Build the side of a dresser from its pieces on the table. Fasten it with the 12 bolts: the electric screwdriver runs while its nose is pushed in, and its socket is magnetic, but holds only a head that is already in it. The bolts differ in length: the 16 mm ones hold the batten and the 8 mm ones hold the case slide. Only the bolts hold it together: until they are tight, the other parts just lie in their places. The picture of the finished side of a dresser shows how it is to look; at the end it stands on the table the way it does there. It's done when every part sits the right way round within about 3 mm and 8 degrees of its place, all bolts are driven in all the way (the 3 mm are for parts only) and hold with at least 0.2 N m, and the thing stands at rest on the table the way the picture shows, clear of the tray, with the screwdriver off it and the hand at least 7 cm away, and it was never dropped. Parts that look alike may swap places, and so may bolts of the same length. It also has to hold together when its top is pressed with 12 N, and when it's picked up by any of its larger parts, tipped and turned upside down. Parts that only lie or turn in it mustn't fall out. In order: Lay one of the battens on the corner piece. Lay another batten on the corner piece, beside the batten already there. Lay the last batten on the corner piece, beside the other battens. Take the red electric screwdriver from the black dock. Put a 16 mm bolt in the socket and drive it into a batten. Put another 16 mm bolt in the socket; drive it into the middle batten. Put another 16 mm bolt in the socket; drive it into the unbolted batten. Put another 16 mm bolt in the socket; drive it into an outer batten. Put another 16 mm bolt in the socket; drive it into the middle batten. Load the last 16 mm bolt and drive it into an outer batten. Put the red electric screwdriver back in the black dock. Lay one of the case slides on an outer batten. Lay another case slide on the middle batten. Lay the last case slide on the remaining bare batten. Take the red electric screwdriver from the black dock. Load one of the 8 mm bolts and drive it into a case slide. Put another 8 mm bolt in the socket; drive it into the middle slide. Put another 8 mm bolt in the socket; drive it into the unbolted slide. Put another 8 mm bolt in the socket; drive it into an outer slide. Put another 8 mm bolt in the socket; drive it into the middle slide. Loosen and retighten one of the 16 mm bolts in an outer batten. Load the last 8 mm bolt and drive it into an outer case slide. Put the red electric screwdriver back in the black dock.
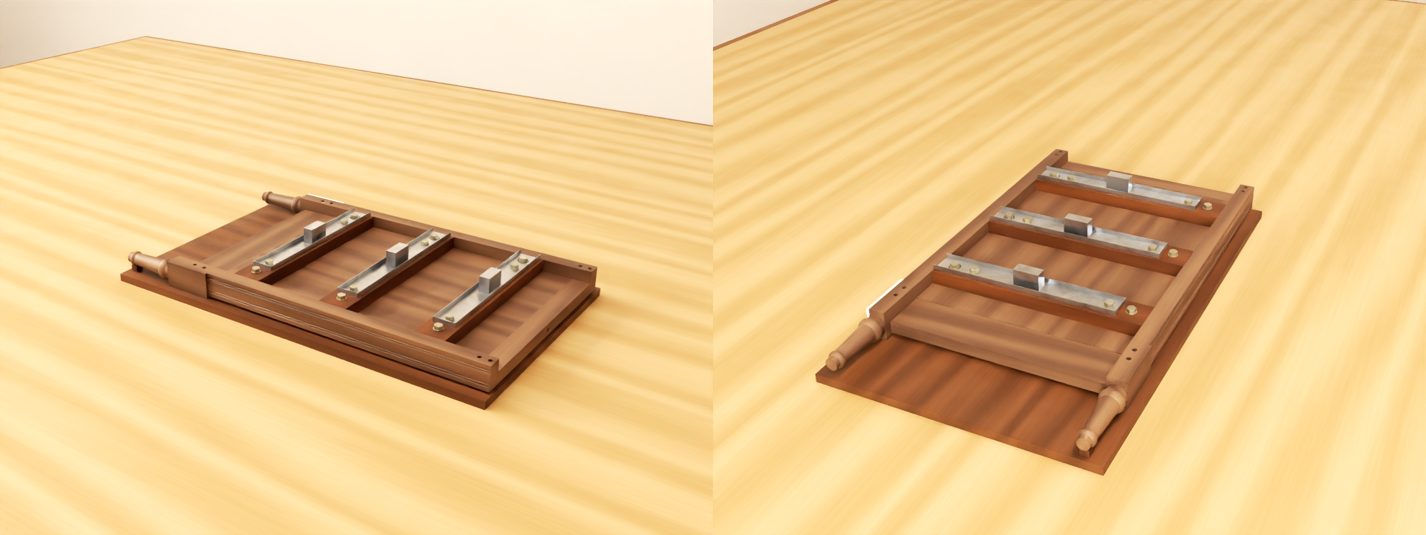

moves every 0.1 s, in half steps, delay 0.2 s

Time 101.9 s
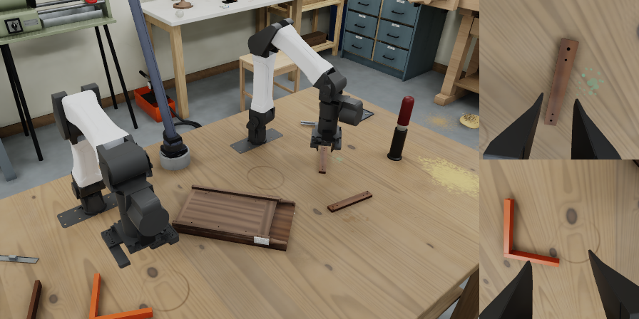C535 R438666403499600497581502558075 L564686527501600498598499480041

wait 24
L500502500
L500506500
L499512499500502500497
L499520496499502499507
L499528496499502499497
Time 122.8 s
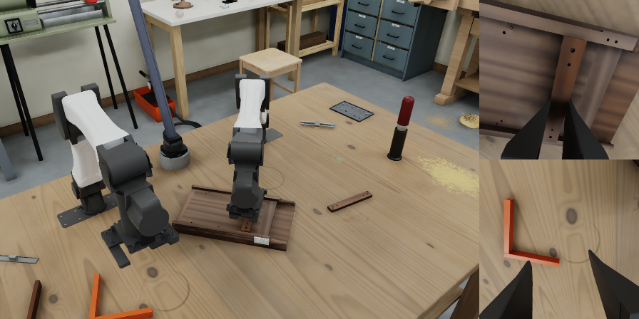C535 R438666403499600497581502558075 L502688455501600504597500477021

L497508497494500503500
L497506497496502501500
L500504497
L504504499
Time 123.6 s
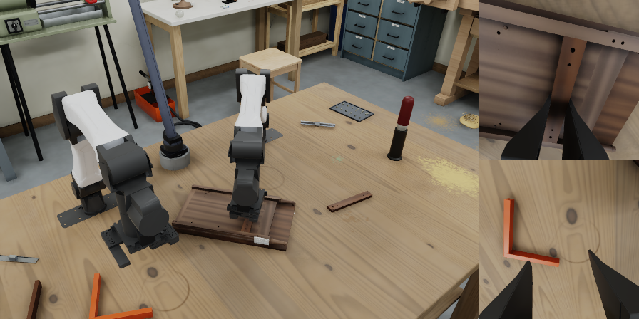C535 R438666403499600497581502558075 L502690456499600499597501476021

L497504497
L499500499
L501498499
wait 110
L499500499500500500514
R496502493500502500500 L499500499500500500511
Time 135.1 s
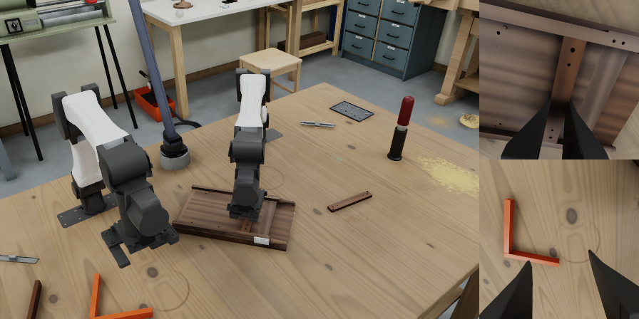C535 R438666403499600497581502558075 L502690456499600499597501476021

R487502485500504500492
R471508472500506500500 L500496500
R456512460501510499491 L500492500
R434518447501516499500 L500478500500502500500
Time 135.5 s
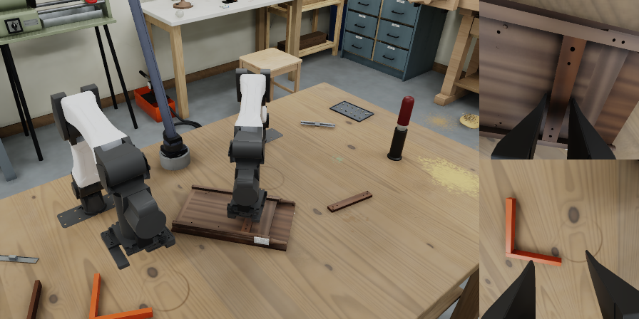C535 R437666401499600497582502557067 L502690455499600499597501476032

R414520436501518499492 L499460501500504500500
R403522436500520497500 L496444501496514499500
R397520439500520497492 L492436500491528497505
R395518445500520497500 L483440497486546495500
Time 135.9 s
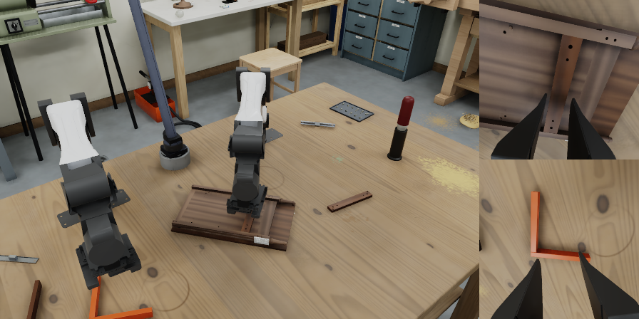C535 R423670390500600498588501548050 L502685455499600499597501475032

R392516451500518497492 L476446496482560493500
R392518459500518497500 L469452495477570492500
R393520466501518499494 L465456493474574489500
R402528472500516500500 L460456492474576486500
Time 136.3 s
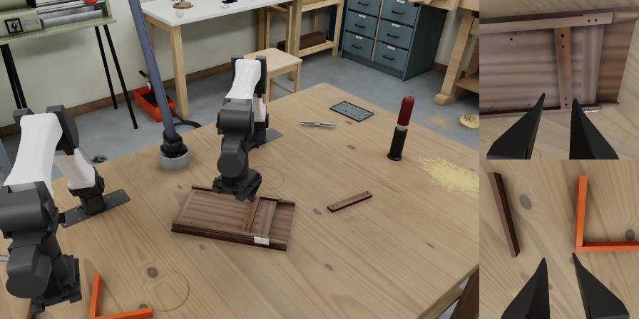C535 R402673380501600498593500536035 L498674455500599489584494446037

R412536479499514499500 L456452491474576483500
R438542487500510497500 L455452495476572482500
R460546495501506499500 L453454499476570482500
R483540500 L453452502474568481500
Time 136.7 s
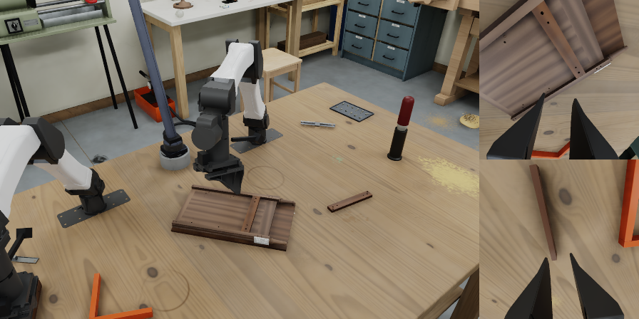C535 R385679375501600498597499526029 L490666453500596472546476415037

R496530501 L451448505473568479505
R500518500 L449446509471570478500
R500508500 L446448512471570475500
L449450515471566475500
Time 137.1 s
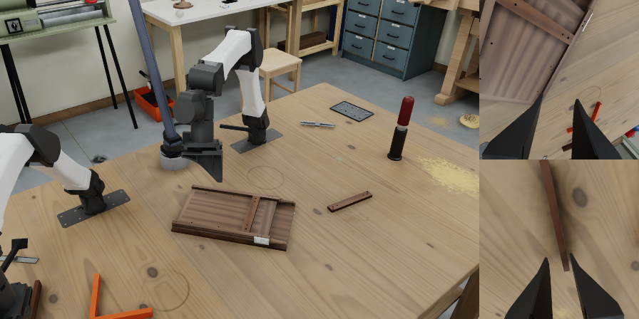C535 R381686375502600498597499524029 L481657454496590458501458409042

L452450518470564474500
L455452520471558475500
L456458522473552476503
L465466519479538482500
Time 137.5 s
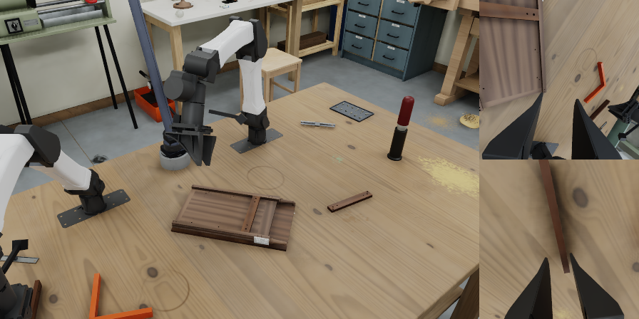C535 R381686375502600498597499524029 L471647457488582445456446428042

L476476513484526488496
L487486507491514494500
hold
L500498500499502499506
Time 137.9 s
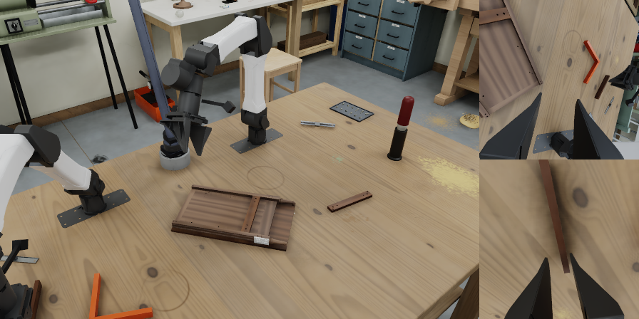C535 R381686375502600498597499524029 L465641460483577438435444448045

L500498500
hold
hold
hold
hold
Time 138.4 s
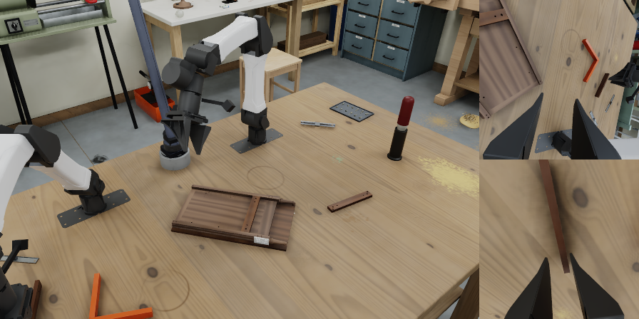C535 R381686375502600498597499524029 L465641461483576438434444450041

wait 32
R500504500
R503510500500500500497
R506518503500500500507
R507526504500502500496
R507532504
R506530503
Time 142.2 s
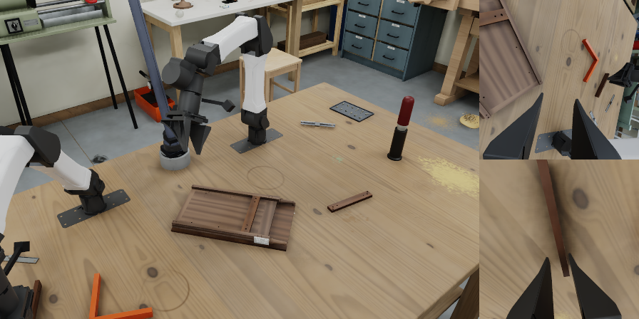C535 R382688376502600499597499524026 L465641461483576438434444450041

R506524503
R503516503
R503508503501502499500
R501504501
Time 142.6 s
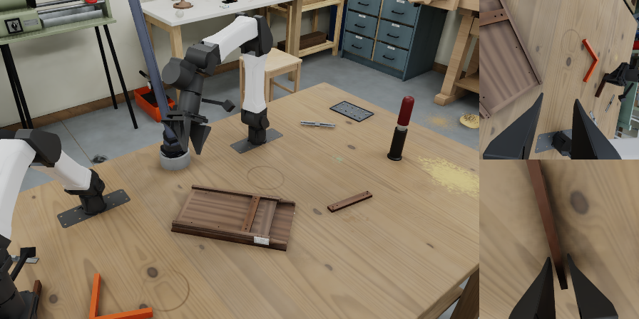C535 R383693376502600498597499524022 L465641461483576438434444450041

hold
R500502500500500500494
hold
R503502500500500500494
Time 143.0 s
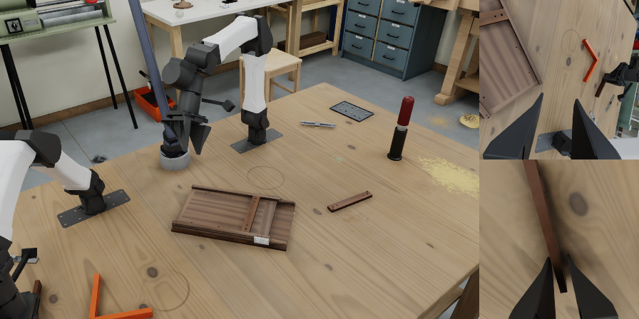C535 R383694376502600499597499523022 L465641461483576438434444450041

hold
R500500500500500500496
hold
R503502500500500500497
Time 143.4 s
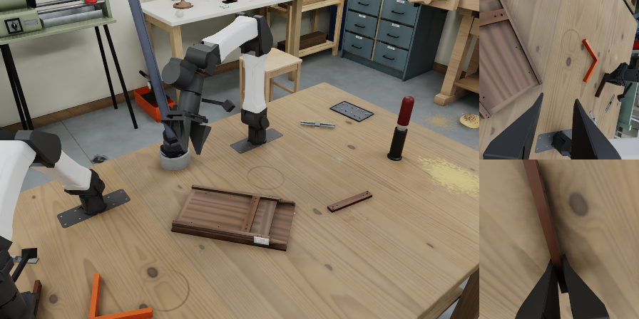C535 R383694376502600499597499523008 L465641461483576438434444450041

hold
hold
hold
R500500500
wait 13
R501498499 L497502494
R501494499 L496510487
R500480500 L490524476
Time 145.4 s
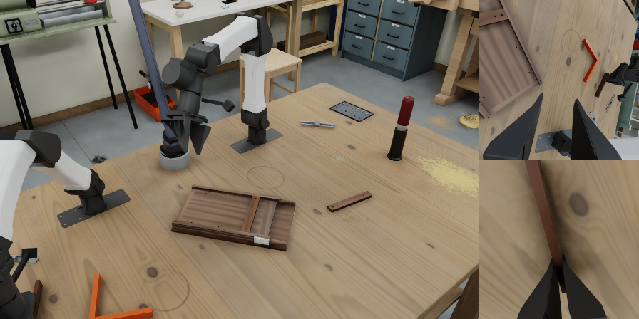C535 R383694376501600499597499523008 L465641461483576438434444450041

R503464503500500497500 L484540465
R517450505500498494500 L482556455
R537446505500492492500 L484566448
R562454510500486483500 L485566449501502501500
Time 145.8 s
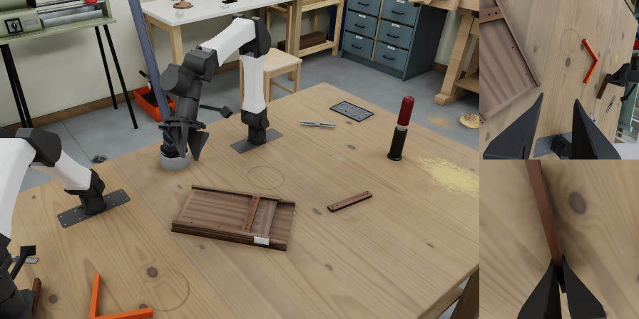C535 R383691376502600499597499523008 L463645457483576437434444450041

R589470517500482477500 L488554455
R608480527500478472500 L491538466
R615486536501474470500 L493526479500500500500
R618486545502472469500 L496514487
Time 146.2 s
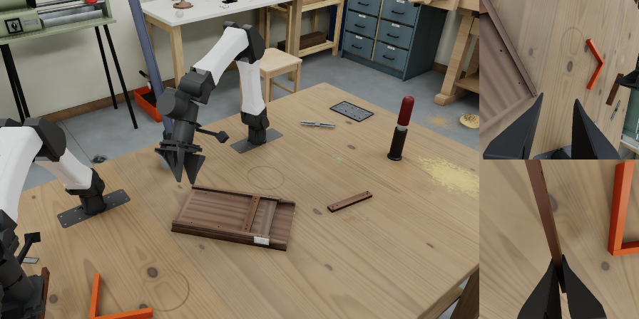C535 R394682378511599499595490531008 L461657448482576438434444450041

R614488549504474467500 L498506493
R611484558504474467500
R606482566505474469500
R602478573507474470500
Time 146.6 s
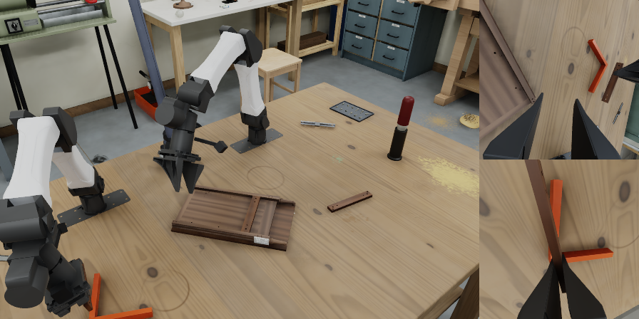C535 R416680386531595504584471546008 L460661445482577438434444450041

R596476574508474469500
R590474576508472469500
R587476579508472469500
R582474582509474470500
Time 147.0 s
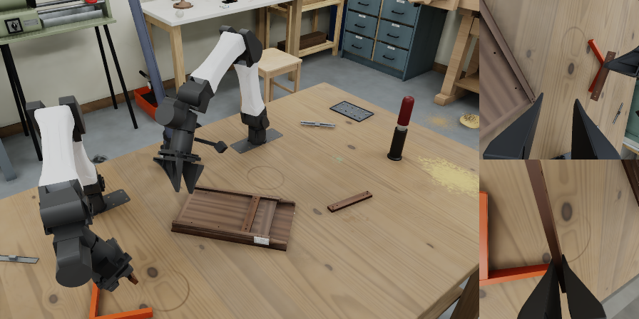C535 R435677399548587514567454558008 L460661445482577438434444450041

R575470584512474470500
R568468588512474470500
R561470592514474472500
R554472588512476473500
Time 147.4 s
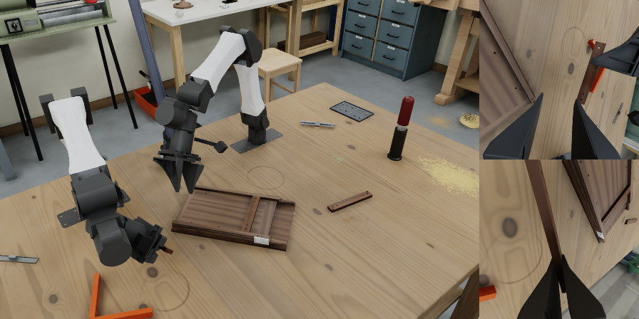C535 R451672414560575529545439565008 L460661445482577438434444450041

R544474579512478476500
R532478562510482481500
R520484542507488487500
R512490522504494493500
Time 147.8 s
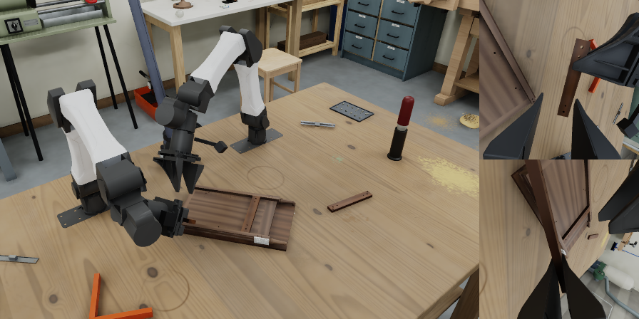C535 R461667431565561545523427565008 L460661445482577438434444450041

R506494511
hold
R501498501501500499500
hold
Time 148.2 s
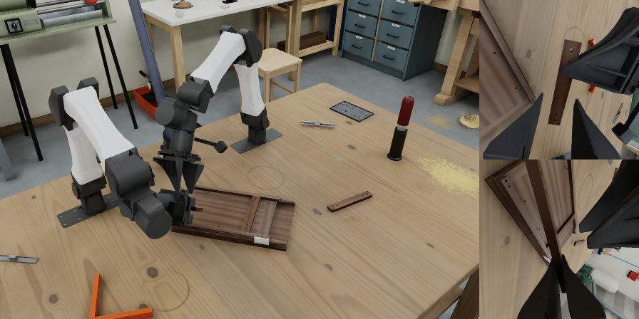C535 R464665436566556550516424564008 L460661445482577438434444450041

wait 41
R500498500
hold
hold
L497500497
L494504494
L491508489497500500497
L490514482497498500500
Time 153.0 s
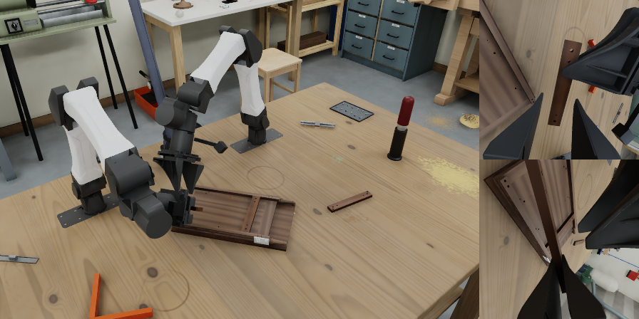C535 R464665436566556551515424563008 L460661445482577438434444450041

L488518478497498500497
L487518479
L488516483499498501500
L493512487
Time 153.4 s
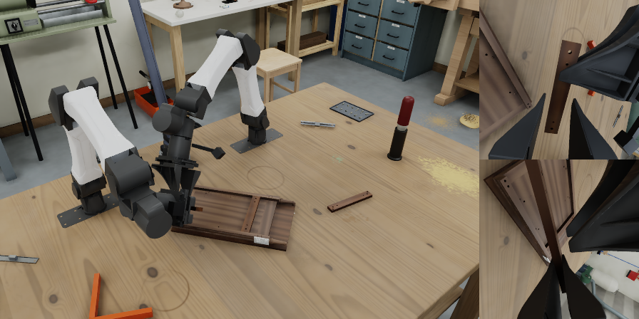C535 R464665436566556551515424563008 L458664441483576437435443450035

L496508493
L497504497
hold
hold
